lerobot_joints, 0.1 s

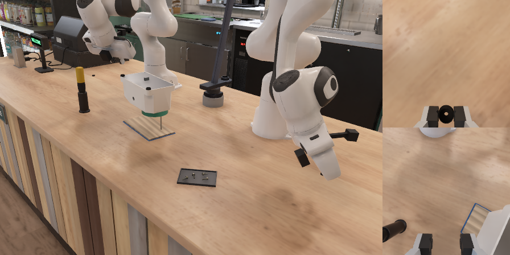R joints 16 -1 11 133 3 80 4, 400 -178 239, -49 -19 -85, -36 93 -1, 30. L joints -23 12 -21 147 -52 33 -42, 328 689 90, -34 36 -87, 71 70 1, 16. Camera 1115 959 547, -65 -64 -42, -71 70 2
{"right_j1.pos": 15.7, "right_j2.pos": -1.4, "right_j3.pos": 10.9, "right_j4.pos": 132.6, "right_j5.pos": 3.2, "right_j6.pos": 80.2, "right_j7.pos": 4.4, "right_grip.pos": 37, "left_j1.pos": -23.4, "left_j2.pos": 12.1, "left_j3.pos": -21.1, "left_j4.pos": 147.0, "left_j5.pos": -52.3, "left_j6.pos": 33.1, "left_j7.pos": -42.0, "left_grip.pos": 20}

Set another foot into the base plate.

{"right_j1.pos": 13.2, "right_j2.pos": -6.7, "right_j3.pos": 8.5, "right_j4.pos": 140.4, "right_j5.pos": 1.5, "right_j6.pos": 77.7, "right_j7.pos": 1.4, "right_grip.pos": 37, "left_j1.pos": -19.9, "left_j2.pos": 3.6, "left_j3.pos": -18.3, "left_j4.pos": 152.2, "left_j5.pos": -49.0, "left_j6.pos": 39.4, "left_j7.pos": -40.7, "left_grip.pos": 0}
